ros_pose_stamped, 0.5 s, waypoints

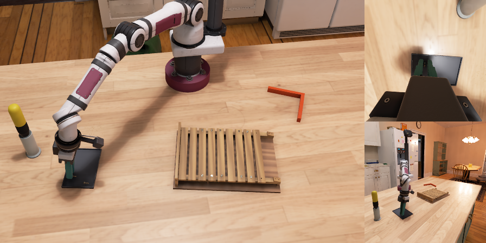R 409 -413 26, -3 -17 -98, -99 17 0, 11. Camera 1131 -171 995, -67 9 -74, 13 99 0
pose: {position: {x: 0.4091, y: -0.4134, z: 0.0260}, orientation: {x: 0.641, y: -0.763, z: 0.055, w: 0.068}}
gripper: {position: 0.0111}

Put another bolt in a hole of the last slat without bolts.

pose: {position: {x: 0.4095, y: -0.4136, z: 0.0165}, orientation: {x: 0.641, y: -0.763, z: 0.055, w: 0.068}}
gripper: {position: 0.0040}
